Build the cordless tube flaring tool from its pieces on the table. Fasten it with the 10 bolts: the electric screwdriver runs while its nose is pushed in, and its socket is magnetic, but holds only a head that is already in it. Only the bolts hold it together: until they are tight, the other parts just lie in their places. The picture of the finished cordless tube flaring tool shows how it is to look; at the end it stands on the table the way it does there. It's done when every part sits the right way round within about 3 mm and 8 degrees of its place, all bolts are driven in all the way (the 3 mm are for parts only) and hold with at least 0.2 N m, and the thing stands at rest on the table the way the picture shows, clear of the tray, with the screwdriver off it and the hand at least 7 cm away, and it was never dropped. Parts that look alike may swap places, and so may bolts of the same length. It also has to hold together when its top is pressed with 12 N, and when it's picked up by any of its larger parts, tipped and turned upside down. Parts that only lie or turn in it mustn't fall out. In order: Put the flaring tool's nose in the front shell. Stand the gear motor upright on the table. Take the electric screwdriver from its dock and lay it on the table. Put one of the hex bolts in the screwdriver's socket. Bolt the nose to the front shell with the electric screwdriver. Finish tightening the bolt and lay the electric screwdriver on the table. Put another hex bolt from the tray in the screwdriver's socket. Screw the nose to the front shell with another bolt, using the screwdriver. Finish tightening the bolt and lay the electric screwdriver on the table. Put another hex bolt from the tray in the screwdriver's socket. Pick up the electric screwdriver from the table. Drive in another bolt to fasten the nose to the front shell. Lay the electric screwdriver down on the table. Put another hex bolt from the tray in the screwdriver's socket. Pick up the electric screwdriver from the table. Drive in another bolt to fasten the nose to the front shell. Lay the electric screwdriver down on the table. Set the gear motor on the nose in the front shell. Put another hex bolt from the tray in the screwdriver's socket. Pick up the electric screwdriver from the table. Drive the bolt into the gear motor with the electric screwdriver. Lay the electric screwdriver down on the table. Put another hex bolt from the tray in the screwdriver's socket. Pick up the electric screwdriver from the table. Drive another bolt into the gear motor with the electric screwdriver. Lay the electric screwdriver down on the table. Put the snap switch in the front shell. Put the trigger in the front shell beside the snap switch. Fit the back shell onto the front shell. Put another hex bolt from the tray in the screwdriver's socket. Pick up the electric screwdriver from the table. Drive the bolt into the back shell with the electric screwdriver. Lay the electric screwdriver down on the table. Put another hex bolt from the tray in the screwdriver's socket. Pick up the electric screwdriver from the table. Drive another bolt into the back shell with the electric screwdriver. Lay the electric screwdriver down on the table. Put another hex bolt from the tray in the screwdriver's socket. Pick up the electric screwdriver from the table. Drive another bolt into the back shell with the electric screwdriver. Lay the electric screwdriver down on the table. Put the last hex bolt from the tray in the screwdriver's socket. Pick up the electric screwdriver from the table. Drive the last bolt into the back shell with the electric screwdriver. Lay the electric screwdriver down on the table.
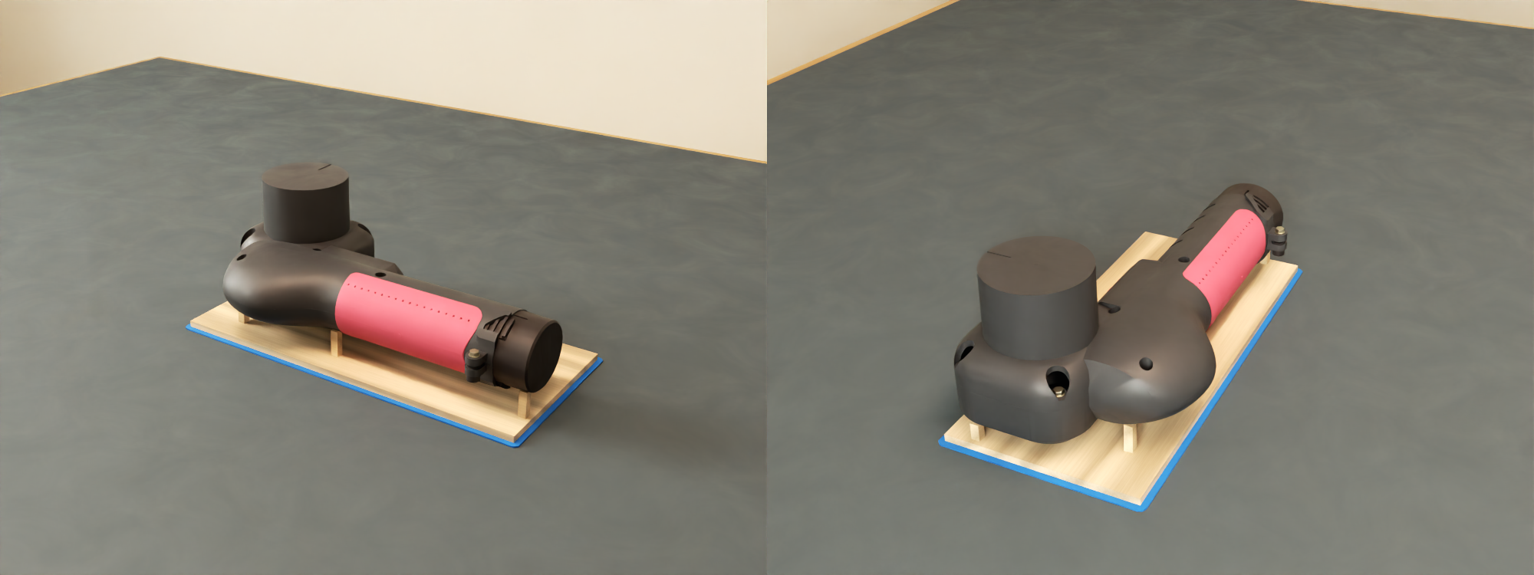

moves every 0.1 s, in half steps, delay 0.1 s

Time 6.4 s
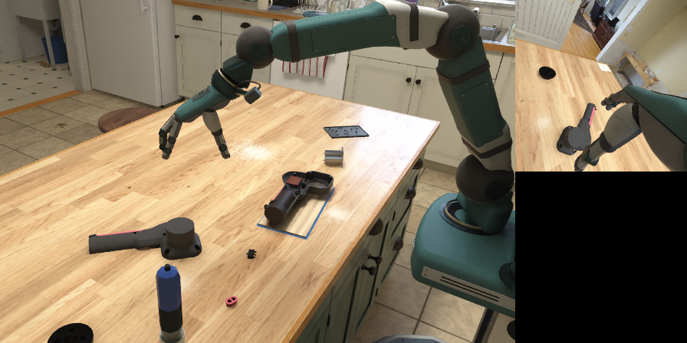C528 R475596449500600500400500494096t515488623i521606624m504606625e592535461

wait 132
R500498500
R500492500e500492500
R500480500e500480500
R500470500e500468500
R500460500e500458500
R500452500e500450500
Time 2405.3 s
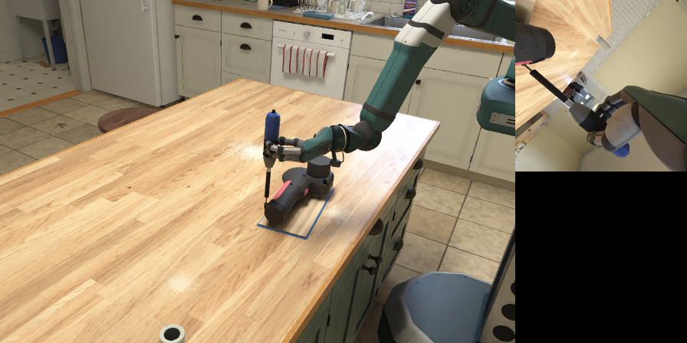C528 R515608488404499528472498404026t515524624i524565625m506566625e613527517

hold
hold
hold
hold
hold
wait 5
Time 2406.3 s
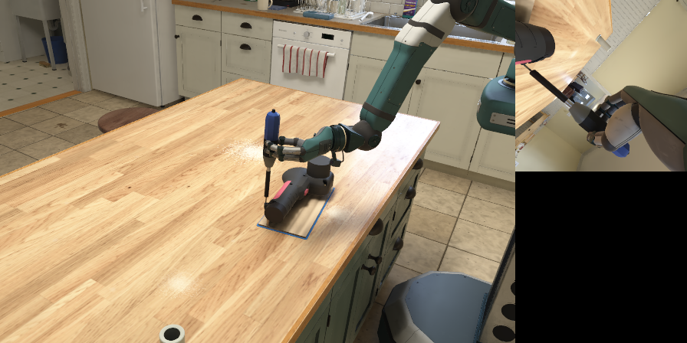C528 R515608489404499528472498404026t515524624i524565625m506566625e613527517

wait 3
R498498498
R498500496i497484495
R498504498
R500508500
R500506500m500487495
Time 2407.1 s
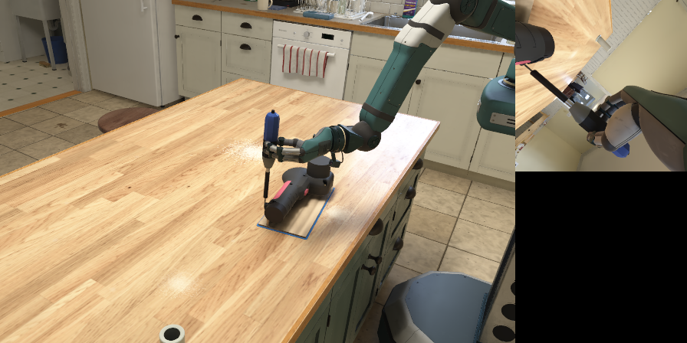C528 R515608488404499528472498404026t515525624i523566625m506566625e613528517

R502506500
hold
hold
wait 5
R500502500
R500498500
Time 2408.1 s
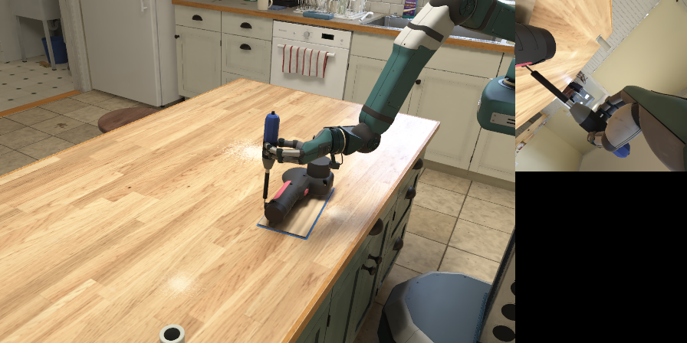C528 R515609488404499527473497404026t515525624i523566625m506566625e613529517

R500494500
R500492500
R500492500
hold
hold
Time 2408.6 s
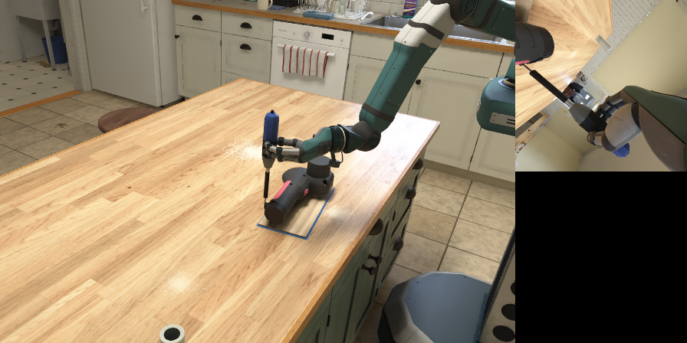C528 R515608488404499527473498404026t515525624i523566625m506566625e613528517

Rt503529490
hold
hold
hold
hold
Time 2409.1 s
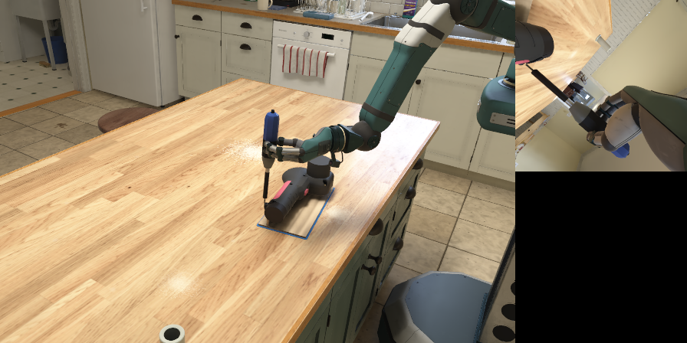C528 R515608488404499527473498404026t516525624i523566626m506566625e613528517

Rt501528490
hold
hold
hold
hold
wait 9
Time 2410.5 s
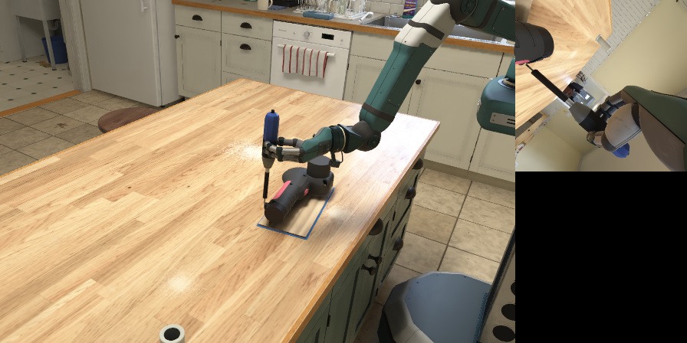C528 R515608488404499527473498404026t516525624i523566626m506566625e613528517

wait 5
Rt500528490
hold
hold
Rm499486494
hold
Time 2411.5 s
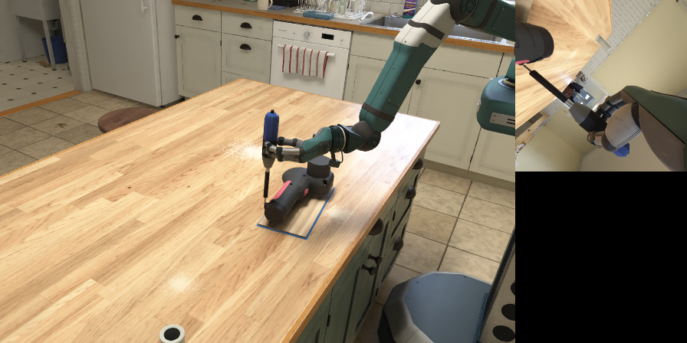C528 R515608488404499527473498404026t515525624i523566626m506566625e613528517

hold
hold
hold
hold
hold
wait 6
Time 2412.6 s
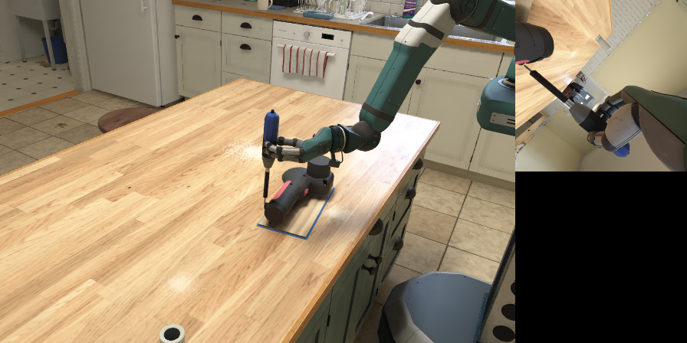C528 R515608488404499527473498404026t515525624i523566626m506566625e613528517

hold
hold
hold
hold
hold
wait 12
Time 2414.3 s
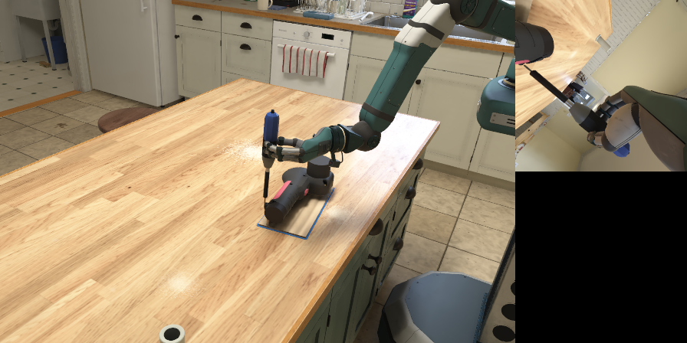C528 R515608488404499527473498404026t515525624i523566626m506566625e613528517

hold
hold
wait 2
Rt502528491
hold
hold
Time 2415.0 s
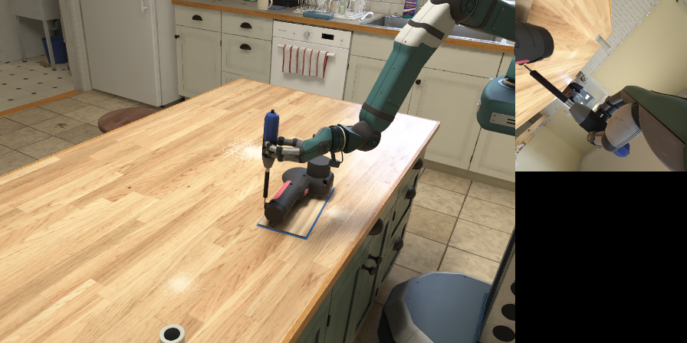C528 R515608488404499527473498404026t515525624i523566626m506566625e613528517

hold
hold
hold
hold
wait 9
R506498503
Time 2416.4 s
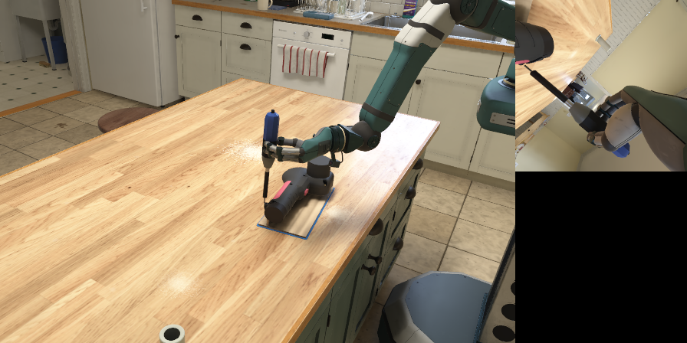C528 R515608488404499527473498404026t515525624i523566626m506566625e613528517

R510496503
R508496503
hold
hold
hold
hold
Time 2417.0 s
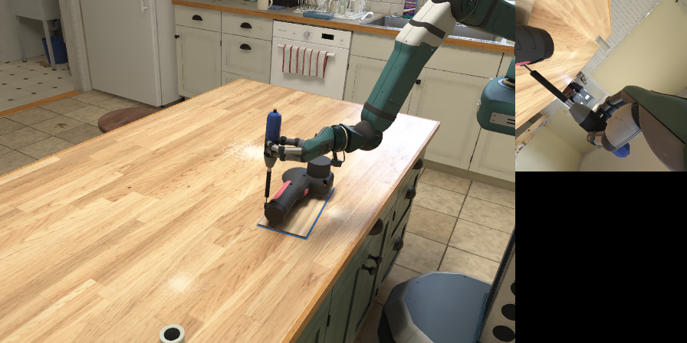C528 R516608488404499527473498404026t515524624i523566625m506566625e614527517

hold
hold
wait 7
R500500500
R500502500t501528490
R500504500
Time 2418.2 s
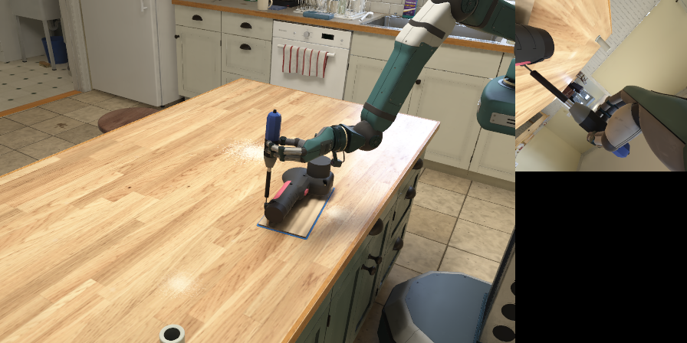C528 R516608488404499527473498404026t515525624i523566625m506566625e613527517

R500506500
R500506500
R500506500
hold
hold
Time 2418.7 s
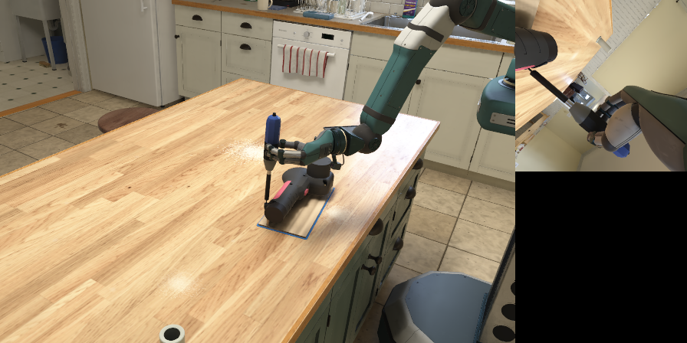C528 R515610488404499527473498404026t515525624i523566625m506566625e613529516

hold
hold
hold
hold
hold
hold
hold
Rt502528491
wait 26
Ri499484494
hold
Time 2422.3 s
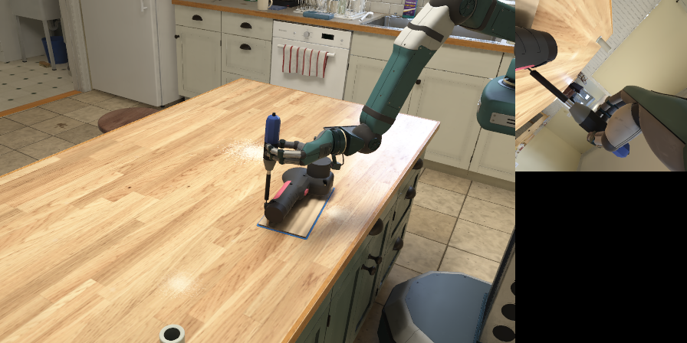C528 R515610488404499527473498404026t515524624i523566625m506566625e613529517

hold
Ri497485495
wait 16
Rt501528491
hold
hold
Rt501530489i498484494m500486494
R502504500t501531489i498483494m500485494
R502510500t501532488
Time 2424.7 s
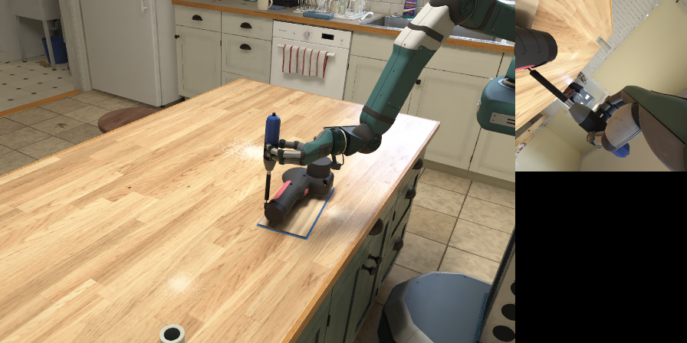C528 R515610488404499527473498404026t515524624i524565625m507565625e613529516

R502510500
R502508500
R502508502
hold
hold
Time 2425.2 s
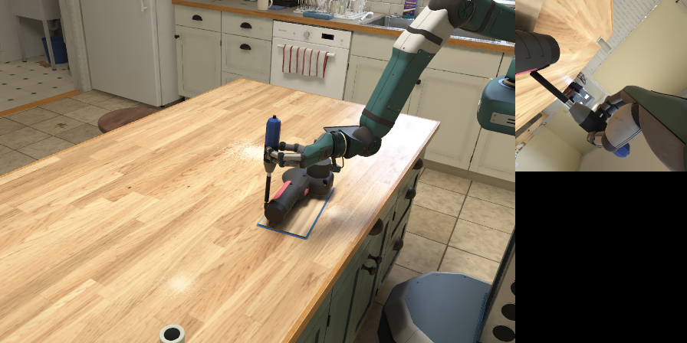C528 R516611488404499527473497404026t515524624i524565625m507566625e612531516

R502506500
hold
Rt502532489
R500506502
R502506502
R502508502t503532488
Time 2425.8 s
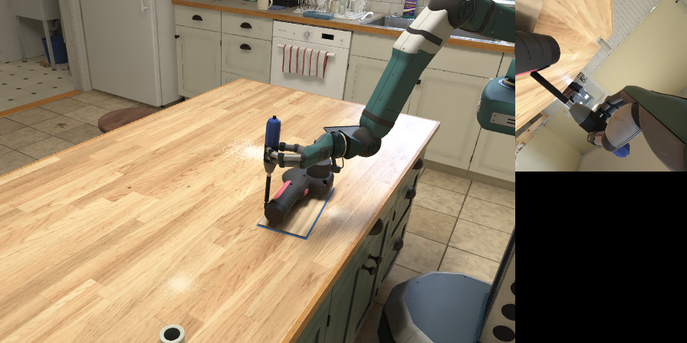C528 R516612488404498527473497404026t514524624i524565625m507566625e612531516

hold
R500508500
hold
hold
hold
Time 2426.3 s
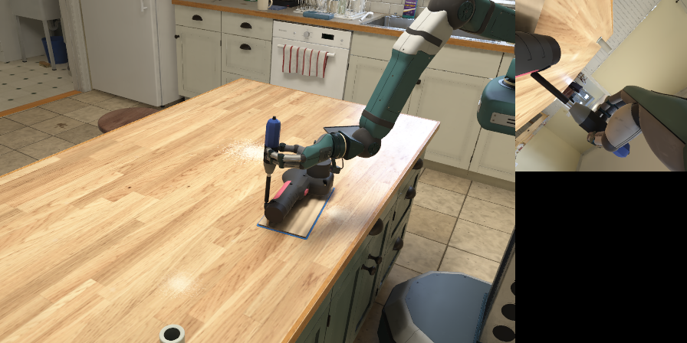C528 R516612488404498527473497404026t514524624i524565625m507566625e612531516

hold
hold
R502508502
Rt504532488
hold
